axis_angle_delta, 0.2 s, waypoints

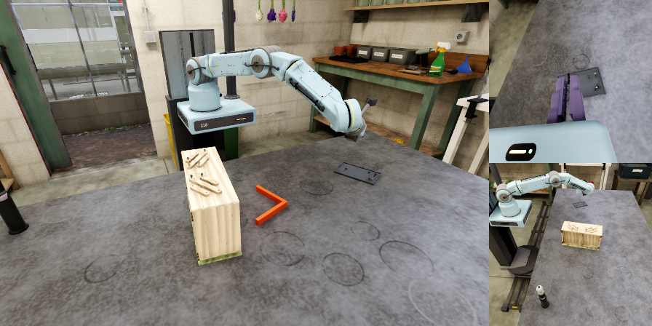R 667 375 173, -32 77 -55, 92 38 0, 6. Base. Camera 1270 -324 521, -81 35 -48, 41 91 -2

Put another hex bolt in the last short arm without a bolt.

position: 0.0 0.0 0.1; rotation: -1.00 0.03 0.02 0.1; gripper: 0.0
base: 0.0 -3.4 0.0
